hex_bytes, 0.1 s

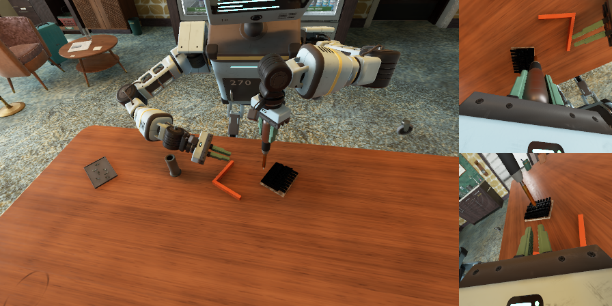R -42 611 532, 93 34 -17, -27 26 -93, 12. L 94 474 496, 0 100 1, -61 -1 79, 34. Base. Camera 717, -4 74 67, 100 5 0

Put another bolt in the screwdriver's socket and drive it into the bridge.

7FA8396F17AA758970E4B8117D3881800800800FFF800800800
